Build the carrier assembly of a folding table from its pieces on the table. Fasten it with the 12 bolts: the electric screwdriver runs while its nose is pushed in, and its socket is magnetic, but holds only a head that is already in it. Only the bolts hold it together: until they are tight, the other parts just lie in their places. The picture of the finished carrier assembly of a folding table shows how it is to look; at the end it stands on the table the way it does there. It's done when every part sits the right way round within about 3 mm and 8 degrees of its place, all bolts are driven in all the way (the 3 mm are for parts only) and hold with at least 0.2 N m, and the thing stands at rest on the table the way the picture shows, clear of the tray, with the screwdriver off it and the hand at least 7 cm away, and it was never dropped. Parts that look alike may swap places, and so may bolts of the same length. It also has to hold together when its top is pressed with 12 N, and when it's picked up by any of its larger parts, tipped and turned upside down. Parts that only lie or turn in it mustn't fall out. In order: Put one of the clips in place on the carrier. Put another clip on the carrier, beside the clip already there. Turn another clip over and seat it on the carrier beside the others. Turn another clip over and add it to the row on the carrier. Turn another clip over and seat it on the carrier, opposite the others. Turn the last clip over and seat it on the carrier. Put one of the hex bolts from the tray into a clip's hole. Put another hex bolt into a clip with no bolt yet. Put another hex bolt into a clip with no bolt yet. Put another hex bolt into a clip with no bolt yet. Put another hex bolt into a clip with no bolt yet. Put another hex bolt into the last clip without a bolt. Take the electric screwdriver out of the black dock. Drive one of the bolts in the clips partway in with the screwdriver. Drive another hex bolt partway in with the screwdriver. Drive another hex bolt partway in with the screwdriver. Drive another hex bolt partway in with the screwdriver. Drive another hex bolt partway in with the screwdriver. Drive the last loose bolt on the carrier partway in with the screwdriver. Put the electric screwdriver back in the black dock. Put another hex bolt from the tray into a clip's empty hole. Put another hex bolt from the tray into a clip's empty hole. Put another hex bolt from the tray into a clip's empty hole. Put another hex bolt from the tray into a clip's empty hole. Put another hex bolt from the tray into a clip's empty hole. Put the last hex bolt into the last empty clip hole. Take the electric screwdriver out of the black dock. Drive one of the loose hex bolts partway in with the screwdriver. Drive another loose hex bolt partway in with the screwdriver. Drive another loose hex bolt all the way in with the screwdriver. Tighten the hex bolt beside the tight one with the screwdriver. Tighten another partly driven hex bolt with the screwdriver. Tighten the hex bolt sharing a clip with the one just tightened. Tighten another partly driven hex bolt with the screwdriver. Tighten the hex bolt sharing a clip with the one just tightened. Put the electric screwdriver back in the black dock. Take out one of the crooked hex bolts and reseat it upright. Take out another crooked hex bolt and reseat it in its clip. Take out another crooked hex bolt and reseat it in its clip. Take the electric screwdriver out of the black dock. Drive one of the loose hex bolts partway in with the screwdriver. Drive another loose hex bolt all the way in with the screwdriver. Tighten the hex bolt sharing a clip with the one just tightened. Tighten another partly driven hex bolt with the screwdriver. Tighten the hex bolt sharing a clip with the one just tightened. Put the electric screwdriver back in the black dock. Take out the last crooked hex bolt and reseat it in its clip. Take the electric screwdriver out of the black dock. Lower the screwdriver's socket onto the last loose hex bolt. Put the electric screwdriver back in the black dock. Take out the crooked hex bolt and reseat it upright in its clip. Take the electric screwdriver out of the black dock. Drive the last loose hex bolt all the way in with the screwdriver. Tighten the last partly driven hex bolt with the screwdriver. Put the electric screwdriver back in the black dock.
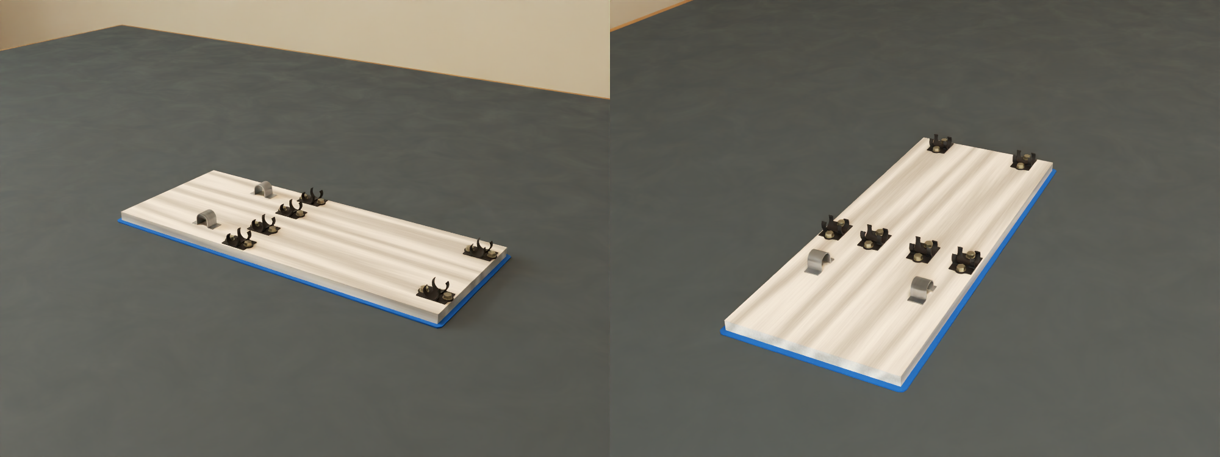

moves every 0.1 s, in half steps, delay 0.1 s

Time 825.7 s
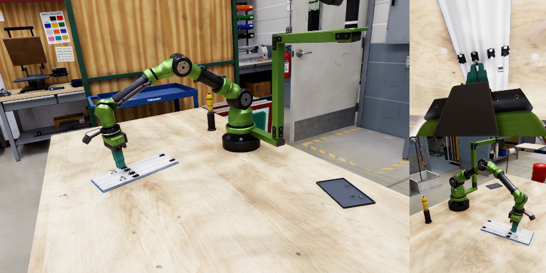C520 R409610492506600505564500423005e473522511

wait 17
R498502501
R496502505
R489502513
R482504523
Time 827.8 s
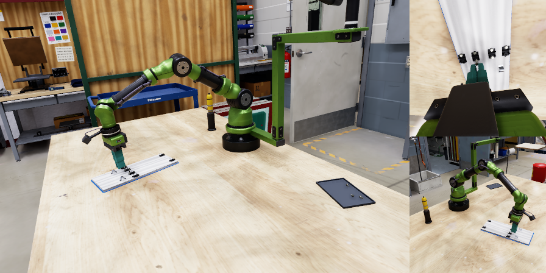C520 R408611493506600505564500423005e473523512

R478504528
R478504528
R484504522
R491506511
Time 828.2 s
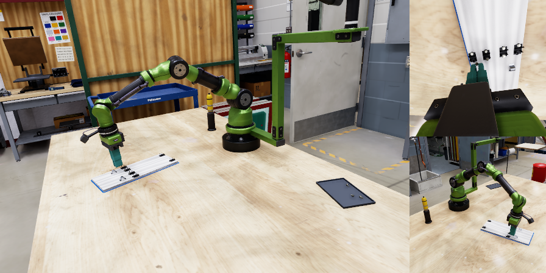C520 R404612499506600505564500423005e470525514

R497508502
R498512501
R501512502
R500508500
